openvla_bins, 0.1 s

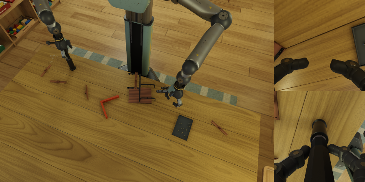R -493 -254 1337, 0 53 85, -8 -84 53, 26, tips 0 -23 144, 23 77 145, 0 21 146, -23 78 146. L 211 67 1188, -15 60 79, 63 67 -39, 31, tips 0 25 129, 23 -103 129, 0 -24 131, -23 -102 129. Base. Camera 1143, 0 -53 -85

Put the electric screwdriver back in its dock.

128 122 118 128 128 128 67 128 124 128 128 131 126 128 131 128 128 132 126 128 128 128 128 128 128 64 128 128 128 128 128 128 128 128 128 128 128 128 128 128 128
